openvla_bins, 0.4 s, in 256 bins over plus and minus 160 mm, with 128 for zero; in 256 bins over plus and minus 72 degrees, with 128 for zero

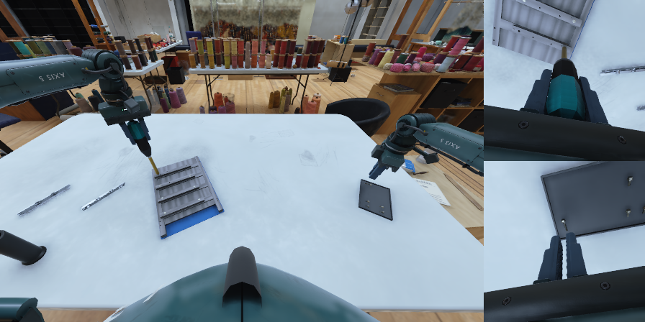R 488 50 597, 0 73 68, -51 58 -63, 7. L -330 -74 523, 0 74 67, -82 38 -42, 33. Base. Head 0 42. Camera 492, 0 -74 -67

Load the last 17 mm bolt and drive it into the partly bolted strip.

128 128 128 128 128 128 20 128 128 128 128 128 128 1 128 128 128 128 128
